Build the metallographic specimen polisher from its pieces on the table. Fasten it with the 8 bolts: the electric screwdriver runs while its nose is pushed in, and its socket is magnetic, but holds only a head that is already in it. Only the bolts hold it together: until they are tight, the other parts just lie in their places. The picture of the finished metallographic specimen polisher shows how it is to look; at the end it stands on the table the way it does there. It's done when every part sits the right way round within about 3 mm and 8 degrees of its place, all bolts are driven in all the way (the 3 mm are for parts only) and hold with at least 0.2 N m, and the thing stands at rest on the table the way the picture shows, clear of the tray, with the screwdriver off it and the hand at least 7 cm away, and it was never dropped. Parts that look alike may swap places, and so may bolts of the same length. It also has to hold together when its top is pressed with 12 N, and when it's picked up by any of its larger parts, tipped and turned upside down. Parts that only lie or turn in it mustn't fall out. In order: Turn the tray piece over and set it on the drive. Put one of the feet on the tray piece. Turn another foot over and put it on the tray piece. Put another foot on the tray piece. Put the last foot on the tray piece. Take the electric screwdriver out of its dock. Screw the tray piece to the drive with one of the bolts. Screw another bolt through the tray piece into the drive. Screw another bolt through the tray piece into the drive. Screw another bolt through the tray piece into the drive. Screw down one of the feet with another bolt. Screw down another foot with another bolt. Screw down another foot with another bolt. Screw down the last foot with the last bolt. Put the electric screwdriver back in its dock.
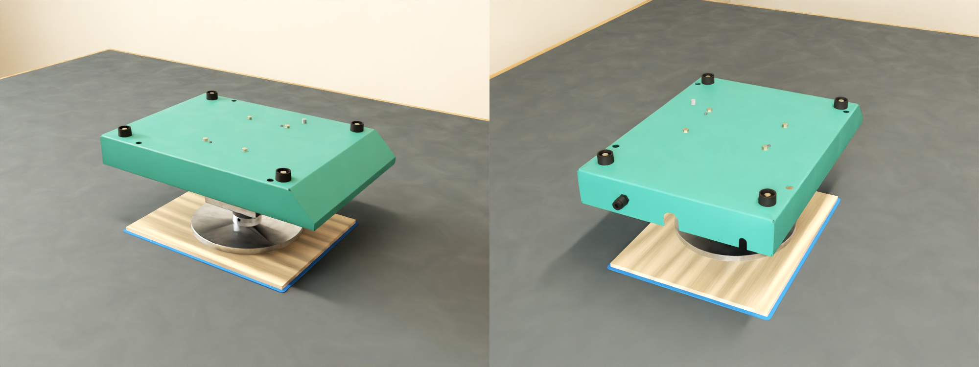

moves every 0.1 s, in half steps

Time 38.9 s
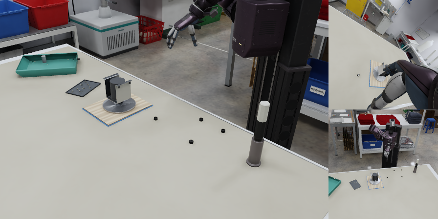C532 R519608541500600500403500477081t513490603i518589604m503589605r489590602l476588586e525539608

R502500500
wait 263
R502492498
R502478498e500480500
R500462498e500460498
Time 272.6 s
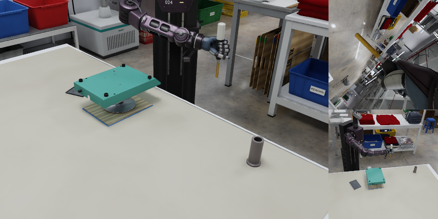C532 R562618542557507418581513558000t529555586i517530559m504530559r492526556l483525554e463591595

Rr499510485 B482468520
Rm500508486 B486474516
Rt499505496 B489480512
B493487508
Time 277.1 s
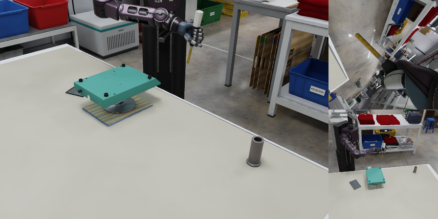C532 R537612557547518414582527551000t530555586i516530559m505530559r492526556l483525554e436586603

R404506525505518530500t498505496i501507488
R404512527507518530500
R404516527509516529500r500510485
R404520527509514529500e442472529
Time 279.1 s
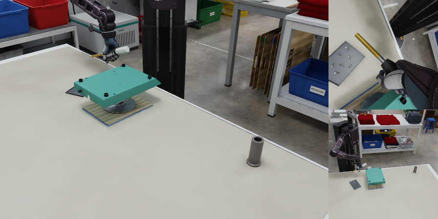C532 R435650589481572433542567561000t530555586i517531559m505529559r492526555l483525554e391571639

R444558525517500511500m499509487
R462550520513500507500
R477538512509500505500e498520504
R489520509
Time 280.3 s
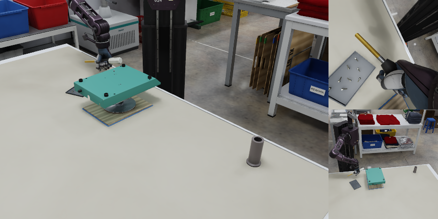C532 R426660593478576439538564566000t530555586i517531559m504529559r492526555l483525554e391576641

Rr499511487
Rm500509488
R502498502
hold
Ri501507488
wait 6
Rt498504497
hold
hold
hold
hold
hold
Rl498510485
hold
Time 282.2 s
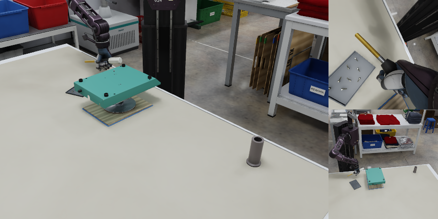C532 R426660593478576439539564566000t529555585i517531559m505529559r493526556l483525554e390575641

hold
hold
Rt499504497
hold
hold
hold
Rt499504498
hold
hold
hold
hold
Rr498510486
hold
Rl497509484
hold
hold
Rl498509484
Rr499510486
hold
hold
hold
hold
Rt499505497l499509484
hold
Rr499510486
hold
Rl498509483
hold
hold
hold
hold
hold
hold
Rl499510483
hold
hold
hold
hold
hold
hold
Rl498510484
hold
hold
Rr500510486
hold
hold
hold
Rr499510486
hold
hold
hold
hold
Rr498510486
hold
hold
Rt498505497
hold
hold
hold
hold
hold
hold
hold
hold
Rt499505497r499510486
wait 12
Rl498509484
hold
hold
hold
hold
hold
R502496502
R502486502r500510486e500488500
R502470502e500472500
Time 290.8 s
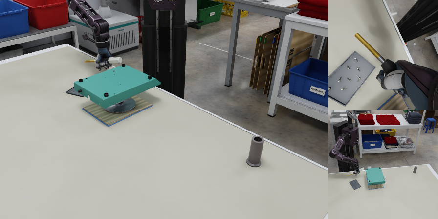C532 R426659593478576439539564566000t530555586i517531559m505529559r493526555l482525554e390575641

R502454502e500456500
R502444502e500446500
R502440502l499510484e500442500
R502442502r499510486e500444500
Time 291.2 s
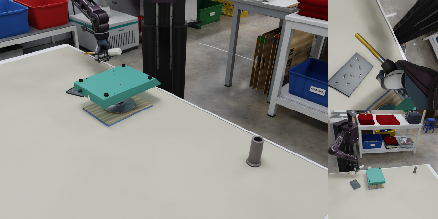C532 R426650593478576439539564566000t530555586i517531559m505529559r493526555l482525554e390564641

R502450502e500452500
R502462502e502462500
R502478502r498510486
hold
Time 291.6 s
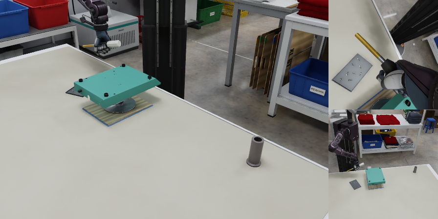C532 R426641593478576439539564566000t530555586i517531559m505529559r493526555l483525554e390556641

Rl498509484
hold
hold
hold
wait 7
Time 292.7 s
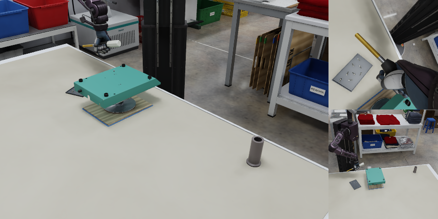C532 R426641593478576439539564566000t530555586i517531559m505529559r492526555l482525554e390556641

R496502502502510500500
R486508501504522502500
R474514502504536502500r499511487
R467520507506548501500
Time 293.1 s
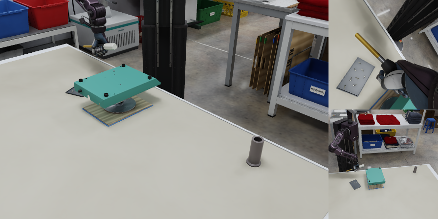C532 R423643593469577445548563561000t530555586i517531559m505529559r492526555l482525554e390557641

R463522509506558503500l499510484
R461522512506562503500
R459522514505562506500
R457522516505564506500
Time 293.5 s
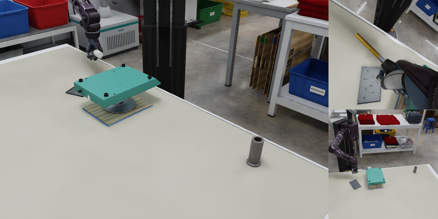C532 R412649597444578471570563533000t530555586i517531559m505529559r492526555l483525554e390559641

R459520516505564506500
R461520518505564506500e502506498
R464520519503562508500
R463518517501564508500
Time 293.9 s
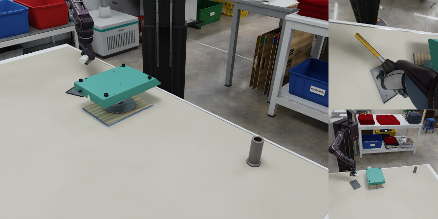C532 R403653601434575499575566504000t530555586i517531559m505529559r492526555l483525554e391561641

R466520519501564508500l498510484
R466520521501564508500
R466518521499562510500
R466516521499562512500
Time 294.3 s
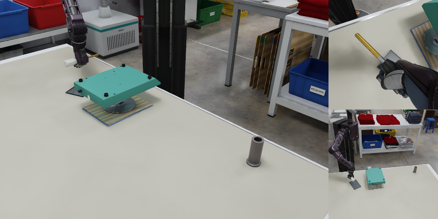C532 R396658606437571531565570470000t530555586i517531559m505529559r492526555l483525554e391564641

R468516521499562512500e502506500
R468516521497562512500
R468514521495560514500
R466514521495562514500
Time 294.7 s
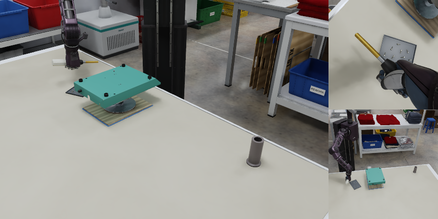C532 R388662612454565560533575443000t530555586i517531559m505529559r492526555l483525554e391566641

R468514521495562514500
R468514521495562516500r499510486
R466512521493560517500
R466512523494558519500e500506502
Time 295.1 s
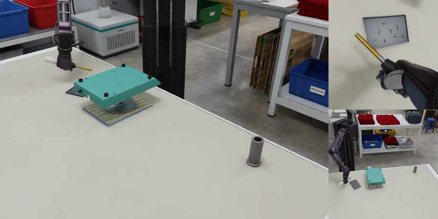C532 R381666617478564574495575434000t530555586i517531559m505529559r493526555l483525554e391568642

R470512521493554517500
R475512514493544515500
R485518511495528511500
R494524505l498510485
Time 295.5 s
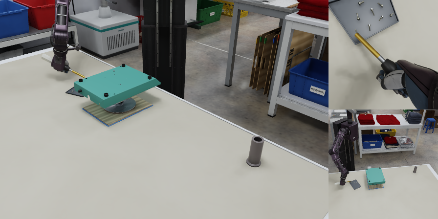C532 R376670620493564576470572437000t530555586i517531559m505529559r493526555l482525554e392570642

R500518502
R502506500500500500500
hold
R502496502498500502500
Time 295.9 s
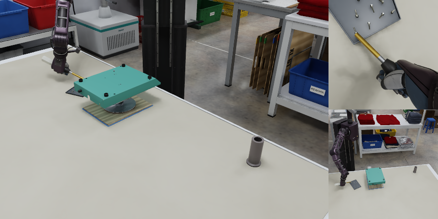C532 R376672620494564576470572437000t530555586i517531559m505529559r493526555l482525554e393573641

Rt498504498
hold
hold
hold
Rt499505497
hold
R502498500498500500500
hold
hold
hold
hold
Rl498510484
hold
Rr499511487
hold
Rl499510484
Rt499505496
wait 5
Rl498509484
hold
Rt498504498
Rr498510487
hold
hold
hold
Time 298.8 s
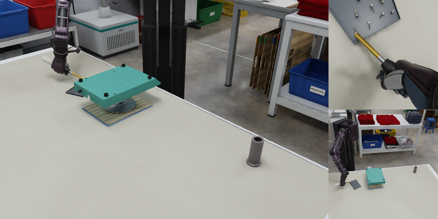C532 R376672620493565576470571437000t530555586i517531559m505529559r492526555l482525554e393572641

R506498503
R511500505498498500500
R512502505
R511504505498498502500
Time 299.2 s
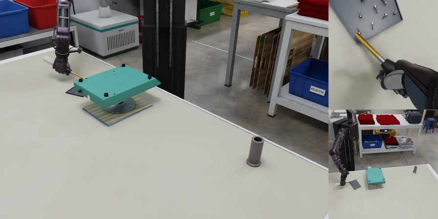C532 R378673621492565575470571436000t530555586i517531559m505529559r492526555l482525554e393572642

R506504503
R504502502
R502502502l499510484
R502502502r499511487
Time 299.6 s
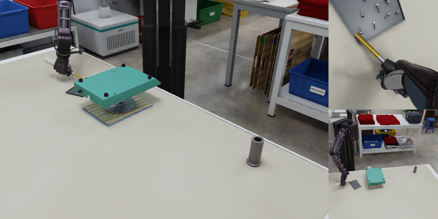C532 R378674621491565575470570436000t530555586i517531559m505529559r492526555l483525554e393573641

hold
R502498500
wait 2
Rt499504497
hold
R502500500
hold
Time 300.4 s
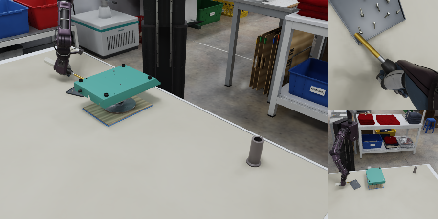C532 R378674621492565575470570436000t530555585i517531559m505529559r492526555l483525554e394573641

hold
hold
Rt499504498l498509484
Rm499509489
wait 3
Rt499505497m500509488
hold
hold
R500496496r499511487
R497496490
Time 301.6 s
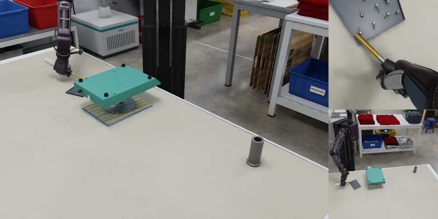C532 R378674620492565575471570435000t530555586i517531559m504530559r492526555l482525554e394574641

R497496484
R498496482l499510484
R503496484
R503496486
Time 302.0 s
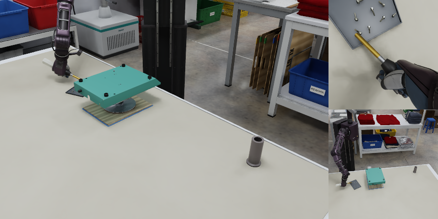C532 R377674617492565575470571436000t530555586i517531559m504530559r493526555l483525554e395575639

R495494494m500509488
R486492499500496500500
R483492488500484500500
R485494467498472502500
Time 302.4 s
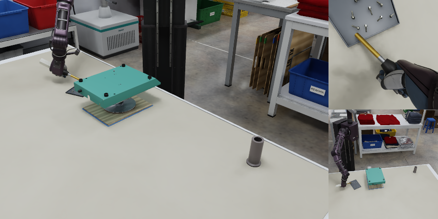C532 R375673615488565575474571435000t530555586i517531559m505530559r493526555l483525554e396575638

R490496457498466502500
R492496455498466502500
R492496459498466500500
R495496462500468500500t498505497
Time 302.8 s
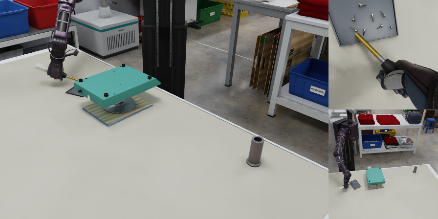C532 R372673605470565569490570430000t530555586i517531559m505530559r493526555l483525554e399577634

R498498478500480502500
hold
hold
hold
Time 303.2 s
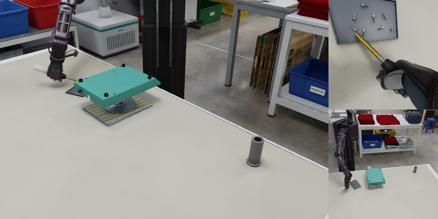C532 R371673602463565567496571429000t530555586i517531559m505530559r493526555l483525554e401579633

R502496502498500500500l498509484
Re502496496
hold
R502496500
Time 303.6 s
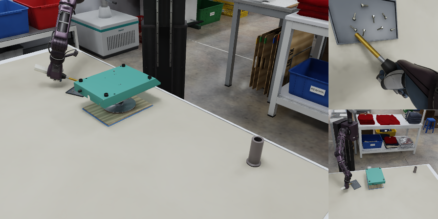C532 R371673603463565567496571429000t530555586i517531559m505530559r493526555l482525554e401578632

hold
Rt499505497m500509487
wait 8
Rm500509488l499510483
hold
hold
hold
Rl499510484
hold
hold
hold
hold
hold
Rl498510484
hold
hold
hold
hold
R503498486496488498500
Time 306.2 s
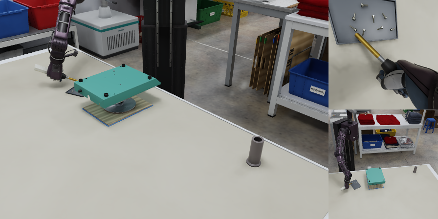C532 R371673602463565567496571429000t530555586i517531559m505529559r493526555l482525554e401578632

R505498469492474497500
R507500465492470497500r498510487
R507502469492476499500
R506504481494486499500
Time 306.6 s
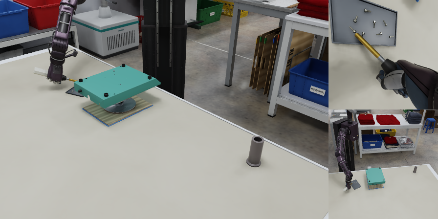C532 R371674595453569556511567427000t530555586i517531559m505529559r492526555l482525554e402579631

R503504494m499509488
R502502502498498500500
hold
hold
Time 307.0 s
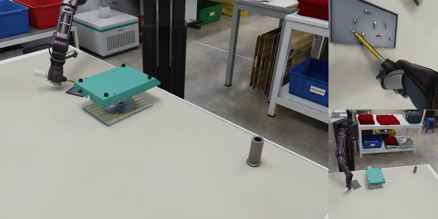C532 R371675594452570553513566426000t530555586i517531559m504529559r492526555l482525554e403580631

hold
Rm500509488
hold
Rt498505497r499511487
hold
hold
Rl499510485
hold
hold
hold
hold
hold
hold
hold
Rt499505497
hold
Rr499511487
hold
hold
hold
hold
hold
Rm500509489l498510485
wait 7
Rm500509488
R504496502
R510496503
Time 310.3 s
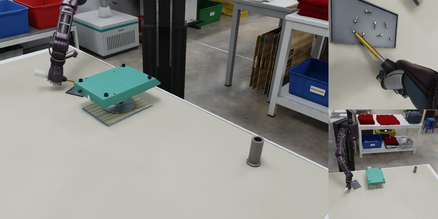C532 R372675595452570553513566426000t530555586i517531559m505530559r493526555l482525554e403579631

R514496505l499510484
R519496506
R519496506498500502500t499505496
R521496506
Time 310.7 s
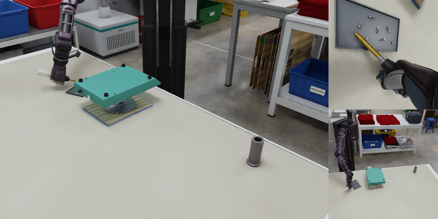C532 R374675595452569553513566426000t530555586i517531559m505530559r493526555l483525554e401578632

R521496508
R521498508
R519498508
R519496508l498509484
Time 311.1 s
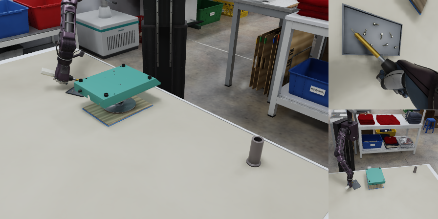C532 R378674597451569553513566426000t530555585i517531559m505529559r493526555l483525554e400576632

R517496509e497492494
Rt498504498
R506498501
R504498502500500500500
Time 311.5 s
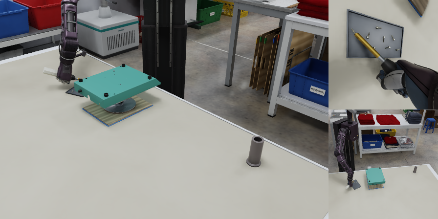C532 R381674598451569553513566426000t530555585i517531559m505529559r493526555l482525554e400575632

hold
hold
Rl499510484
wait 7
R503498506500504500500
R503498516500512500500
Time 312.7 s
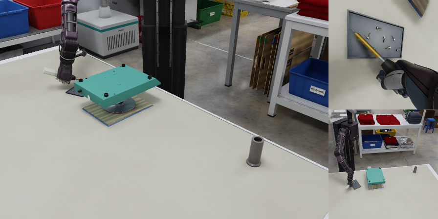C532 R381674598452569554512566426000t530555585i517531559m505529559r493526555l483525554e400575632

R504496522498518500500
R504496524498520500500t499504498
R506496522500520500500
R510498519500516500500
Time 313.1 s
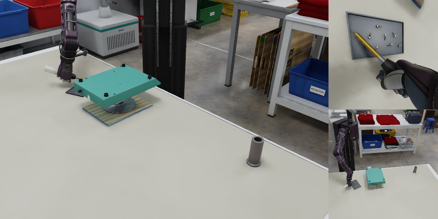C532 R382674603460569560502566425000t530555586i517531559m505529559r493526555l483525554e398574634

R515498511500510500500i501507489
R518498502
R520496494
R519496492
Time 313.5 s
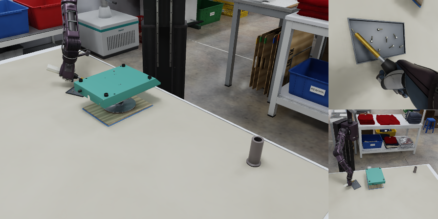C532 R384674604463569562498566425000t530555586i517531559m505529559r493526555l483525554e398574634

R519498492
R518498494
R514498497
hold
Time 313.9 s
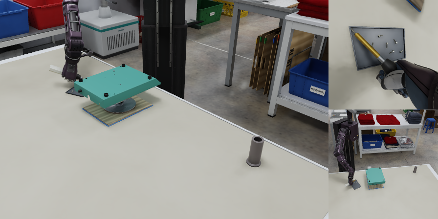C532 R388674602463569562499566425000t530555586i517531559m505529559r493526555l483525554e399574632

hold
hold
R502496500l498509484
hold
Rt499504497m499509488
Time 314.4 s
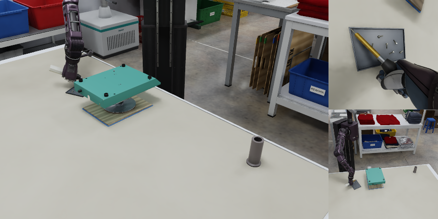C532 R388674602463569562499566425000t530555586i517531559m505529559r493526555l482525554e399574632

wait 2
Rl499510484
hold
Rr498510487
hold
Rm500509488
hold
Ri501507488
hold
R504498500498498500500
R504498496498496500500
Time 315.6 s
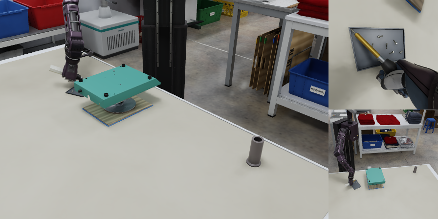C532 R388674602463569562499566425000t530555585i517531559m504529559r492526555l482525554e399574632

R503498494500494500500t498504498
R505498493500492500500
R506498495r499511487
R506498497498496500500
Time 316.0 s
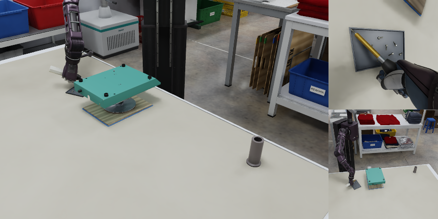C532 R388674601460569560502567425000t530555586i517531559m504529559r492526555l482525554e400575632

hold
R506498501m500509488
hold
hold
hold
hold
Rt499505497r499511487
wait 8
R506496501502500502500
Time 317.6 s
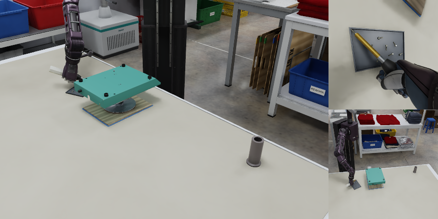C532 R388674600460569560503566425000t530555586i517531559m505529559r492526555l482525554e400575632

R504494502508502503500
R502494502516504505500
R504494504520506504500
R506494503520506504500
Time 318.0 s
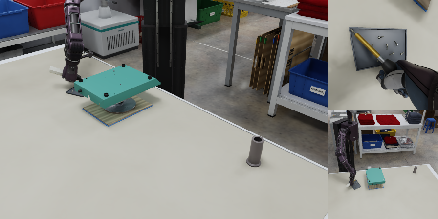C532 R388674601460562568499574432000t530555586i517531559m505529559r493526555l482525554e403576629

R504492504520508504500
R503490506521510506500
R505492506519510506500l498510485
R507494505517508507500
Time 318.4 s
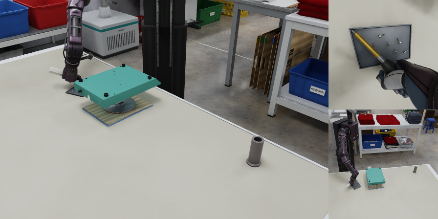C532 R389672602464549579492583445000t530555586i517531559m505529558r493526555l482525554e409580624

R506496503511504505500
R504498502
hold
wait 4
Rl499510484
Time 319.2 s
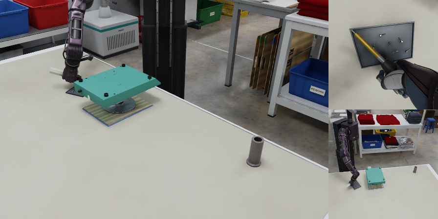C532 R389672603465545582490586449000t530555586i517531559m505529558r493526555l482525554e411582623

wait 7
R502498502
R500496500
R496494500
R494490499
R494492499
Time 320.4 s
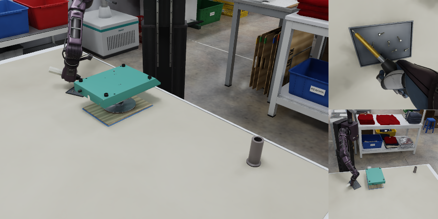C532 R388671603465544582490586449000t530555586i517531559m505529558r493526555l482525554e411582623

hold
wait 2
R502496502
hold
hold
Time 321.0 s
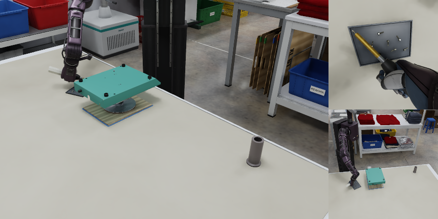C532 R388670602464544582490586449000t530555586i517531559m505529558r493526555l482525554e411582623

hold
hold
hold
hold
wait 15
